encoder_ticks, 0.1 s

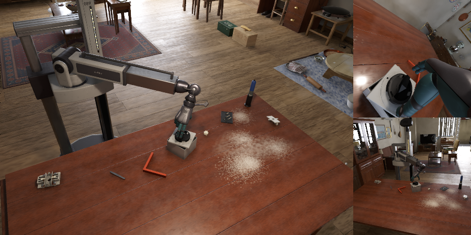R joints -48 86 250 -35 -98 95, 598 451 921, -11 -7 -99, 63 -78 -1, 93, tips 15 -10 122, 24 104 119, 7 105 123, -8 32 78, -18 32 70. Torso joints 678. Base. Camera 1477 -110 1919, -65 38 -66, 48 88 3
1505,3024,250,1651,935,3132,93,15,-10,122,24,104,119,7,105,123,-8,32,78,-18,32,70,678,0,0,2048

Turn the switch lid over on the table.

1505,3043,250,1649,919,3121,93,15,-11,122,24,104,118,6,106,123,-8,32,78,-18,32,70,678,0,0,2048
